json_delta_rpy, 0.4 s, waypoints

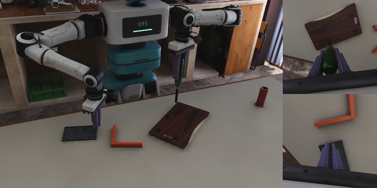R 356 -312 53, -15 2 -99, 71 -70 -12, 8. L 372 80 229, 0 0 -100, 34 -94 0, 32. Base. Camera 1269 -531 774, -77 37 -52, 42 91 2

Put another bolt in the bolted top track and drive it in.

{"right": {"position": {"x": -2.1, "y": -47.8, "z": -16.6}, "rotation": {"roll": -6.6, "pitch": -2.9, "yaw": -8.3}, "grip": 0.07}, "left": {"position": {"x": -0.2, "y": -0.1, "z": 0.9}, "grip": 0.00}, "base": {"forward": 0.0, "left": 0.1, "turn_left": 0.0}}
